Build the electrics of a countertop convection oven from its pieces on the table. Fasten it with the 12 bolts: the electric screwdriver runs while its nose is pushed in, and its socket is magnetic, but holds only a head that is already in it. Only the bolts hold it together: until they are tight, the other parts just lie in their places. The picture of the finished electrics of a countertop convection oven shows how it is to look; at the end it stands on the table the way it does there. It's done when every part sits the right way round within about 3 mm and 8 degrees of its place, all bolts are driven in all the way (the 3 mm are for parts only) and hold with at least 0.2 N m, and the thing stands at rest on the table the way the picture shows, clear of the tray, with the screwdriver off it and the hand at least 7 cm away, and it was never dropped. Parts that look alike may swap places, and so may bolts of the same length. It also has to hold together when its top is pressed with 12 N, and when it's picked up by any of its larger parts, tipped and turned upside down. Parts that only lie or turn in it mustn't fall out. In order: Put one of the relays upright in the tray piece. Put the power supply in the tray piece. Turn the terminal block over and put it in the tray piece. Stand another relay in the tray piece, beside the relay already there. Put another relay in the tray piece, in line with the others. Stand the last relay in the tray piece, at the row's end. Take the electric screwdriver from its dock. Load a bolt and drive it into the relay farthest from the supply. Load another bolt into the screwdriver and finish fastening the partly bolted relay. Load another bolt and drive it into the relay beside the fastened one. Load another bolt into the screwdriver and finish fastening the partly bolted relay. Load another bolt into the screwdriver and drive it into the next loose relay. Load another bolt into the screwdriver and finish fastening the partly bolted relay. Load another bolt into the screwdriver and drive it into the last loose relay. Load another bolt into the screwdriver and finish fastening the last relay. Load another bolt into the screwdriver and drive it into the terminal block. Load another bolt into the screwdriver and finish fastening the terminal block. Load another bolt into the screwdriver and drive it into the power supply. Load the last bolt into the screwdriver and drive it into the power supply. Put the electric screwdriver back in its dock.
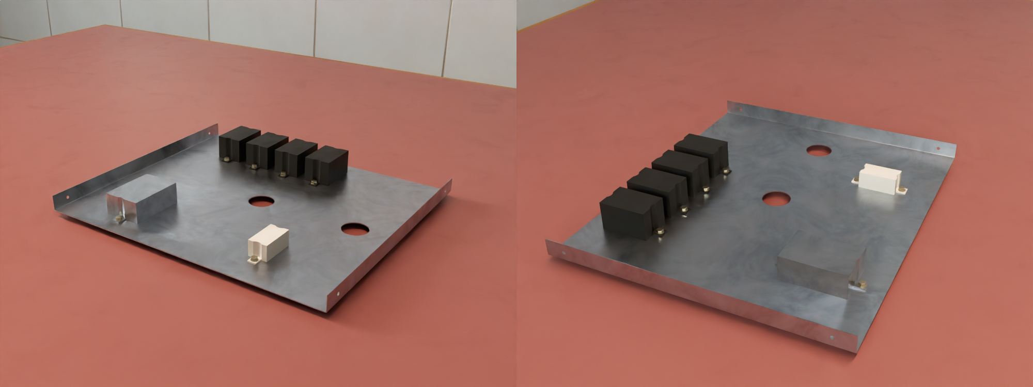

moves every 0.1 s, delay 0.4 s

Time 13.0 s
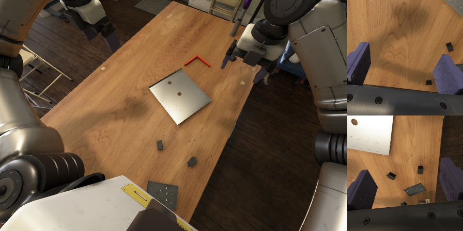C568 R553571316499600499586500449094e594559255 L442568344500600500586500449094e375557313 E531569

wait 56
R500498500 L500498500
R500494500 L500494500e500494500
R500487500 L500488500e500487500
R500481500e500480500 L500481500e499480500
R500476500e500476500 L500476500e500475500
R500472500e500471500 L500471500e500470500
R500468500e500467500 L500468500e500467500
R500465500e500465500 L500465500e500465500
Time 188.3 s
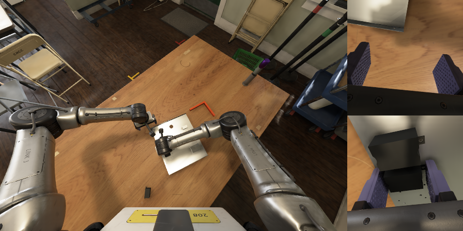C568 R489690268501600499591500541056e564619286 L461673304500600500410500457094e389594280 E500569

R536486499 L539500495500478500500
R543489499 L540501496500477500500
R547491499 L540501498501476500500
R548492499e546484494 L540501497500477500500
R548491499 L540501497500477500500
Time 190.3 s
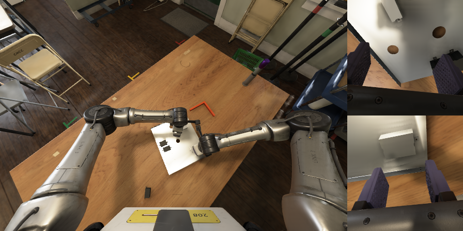C568 R539673268501600499591500541056e614598278 L508673299499600500482500402094e428611289 E500569

B483517476
B476523467
B469527460
B463531452
L500500498 B457535446
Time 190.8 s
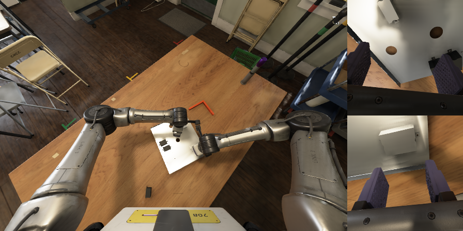C569 R538672263501600499592500539056e613597271 L507672295500600500481500402094e427610286 E500569

B451537440
B445538437
B441537434
B437535432
B435532431
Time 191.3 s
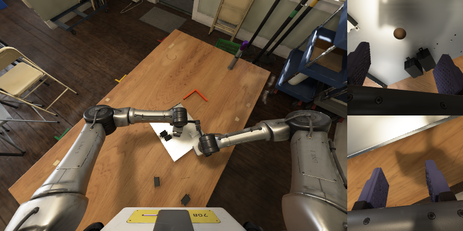C569 R537669255500600499594500535056e613593266 L508669288499600500477500403094e428606284 E500569

B434529431
B435525433
B437520436
B440516440
B446512446
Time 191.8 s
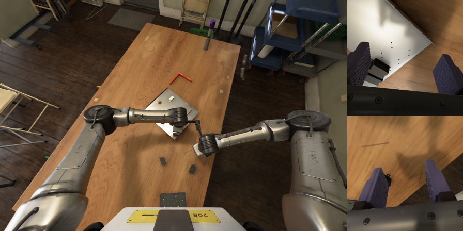C568 R543672257501600499593500536056e618596263 L513671289499600500478499402094e433609283 E500569

B452509452
B459506459
B467503467
B476501475
B484501484
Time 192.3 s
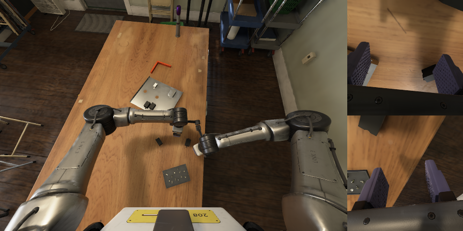C569 R541674257501600499593500537056e616598265 L510674290499600500479499402094e431611283 E500569

B493501493
hold
hold
hold
hold
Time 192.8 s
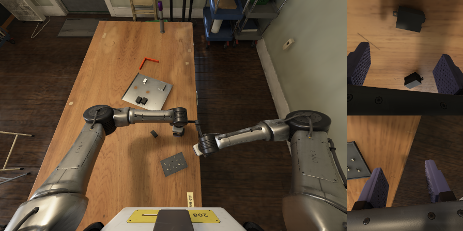C569 R537672266501600499591500541056e612596277 L506672298499600500483500401094e426610288 E500569

hold
hold
hold
hold
hold
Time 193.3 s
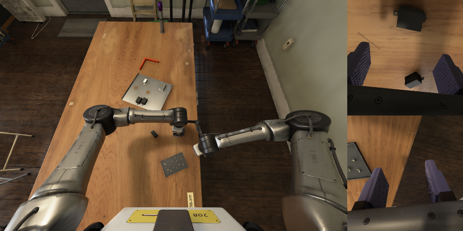C568 R537672267501600499591500541056e612596278 L506672298499600500483500401094e426610288 E500569

hold
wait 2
L501503499
L503511498500501500500
L505518497
L505520496501501500500
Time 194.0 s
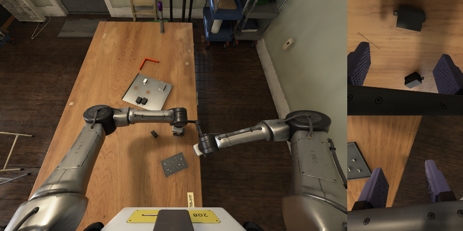C568 R530674269501600499592500540056e605599278 L499674300499600500482500402094e420612291 E500569

L504517496
hold
hold
hold
hold
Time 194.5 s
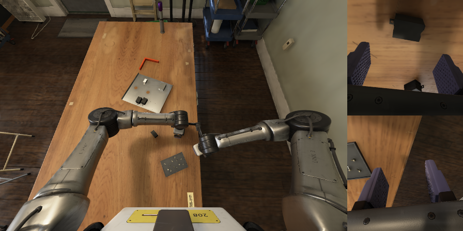C568 R537672267501600499591500541056e612596278 L508680297499600500482500402094e429614286 E500569

L500500500
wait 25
L501501500500501500475
L504503500
L507506500
L509510498
L510514497500500500470
L509517497
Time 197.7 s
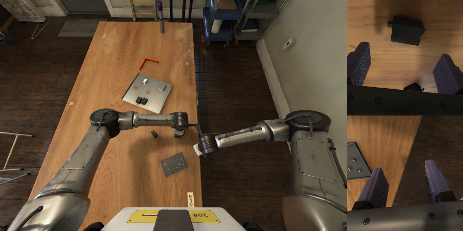C568 R530674269501600499592500540056e605599278 L501683298499600501480500402094e423616288 E500569

L507517498
L503515499
L500512500
L500508500
L501505501
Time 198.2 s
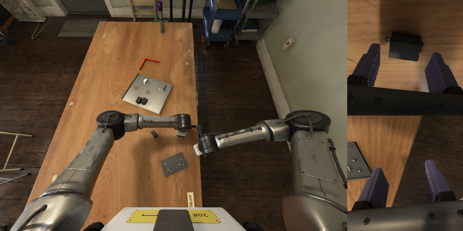C568 R530674269501600499592500540056e605599278 L506689297499600500480500402061e429620286 E500569

hold
L500500500
L499500500500500500460
L499500500500500500460
L500500500500500499460
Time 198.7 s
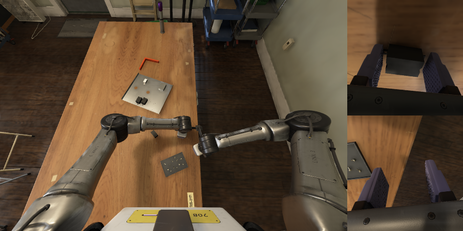C568 R530674269501600499592500540056e605599278 L506694298499600500480500402061e430622285 E500569

L500500500500500499460
L500500500500500500460
L500500499500500500490
L500500500500500500490
L500500500499500500490
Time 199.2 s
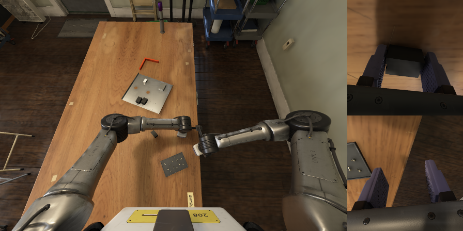C568 R530674269501600499592500540056e605599278 L506694298500600501480501402044e429622285 E500569

hold
hold
hold
hold
hold
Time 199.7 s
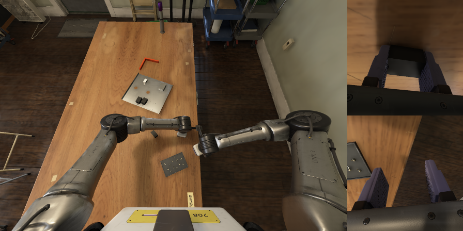C568 R530674269501600499592500540056e605599278 L506694297500600500480500402044e429622285 E500569

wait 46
L500499500
L500495501
L499489503
L497483505500501500500
L491482510
L482483517500502500500
L473486525500503500500
L466490530500503500500e474483507
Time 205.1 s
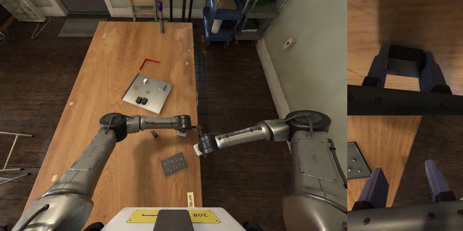C568 R537672267501600499591500541056e612596278 L512687297500600500480500402044e435618284 E500569

L463493532500503501500
L462495532500504501500
L462495532500504500500
L460496532500503500500
L459495532501503500500
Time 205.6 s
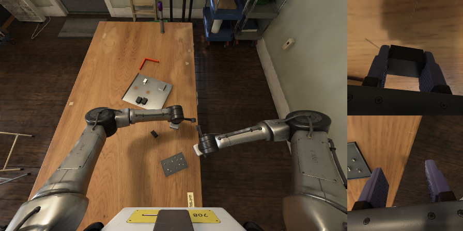C568 R530674269500600499592500540056e606599278 L492683311500600500475500403044e417613290 E500569

L460496532501504500500
L461496532500504500500
L462497533500503500500
L462498534500503500500
L463500532500503500500e494492501
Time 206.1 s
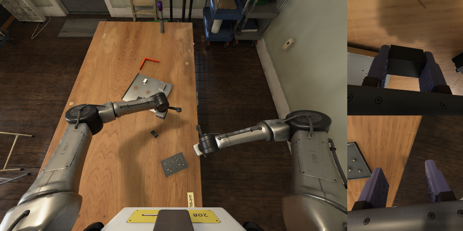C568 R530674269500600499592500540056e606598278 L469681329500600500467500405044e405607289 E500569

L467502528500503500500
L473506522
L481509516
L488509509
L494506505
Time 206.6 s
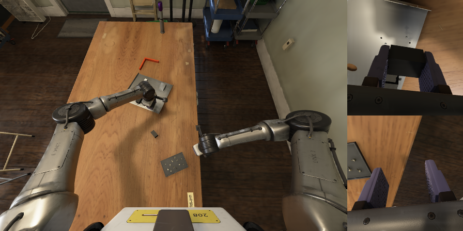C568 R530674269501600499592500540056e605598278 L452680344500600500463500407044e400603289 E500569

hold
hold
hold
hold
hold
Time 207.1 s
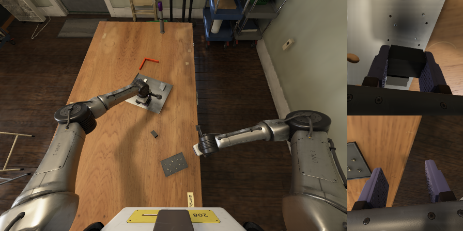C568 R530674269501600499592500540056e605599278 L446684349500600500462500407044e401605289 E500569

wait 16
L500502500
L500506501
L501510501500501500500
L501514501
L501513501
L501510501
L500505501
